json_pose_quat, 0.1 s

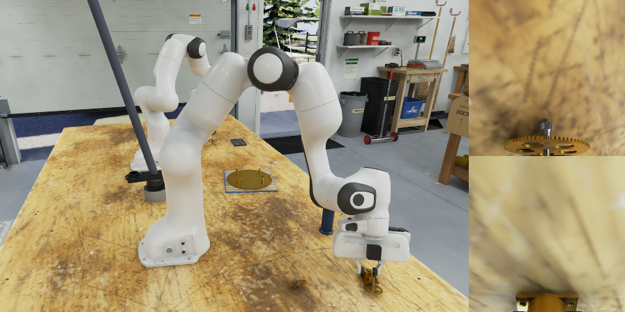R 514 -660 23, -15 -30 -94, 89 -46 1, 26. L 423 736 31, 30 -18 -94, 84 -42 35, 4. Camera -75 -1236 654, 29 88 -37, 95 -32 0
{"right": {"position": [0.514, -0.660, 0.023], "rotation": [0.094, 0.841, 0.513, -0.144], "gripper": 0.026}, "left": {"position": [0.423, 0.736, 0.031], "rotation": [0.158, 0.838, 0.516, 0.081], "gripper": 0.004}}

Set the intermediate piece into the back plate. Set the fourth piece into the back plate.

{"right": {"position": [0.522, -0.656, 0.039], "rotation": [0.092, 0.846, 0.506, -0.144], "gripper": 0.000}, "left": {"gripper": 0.000}}
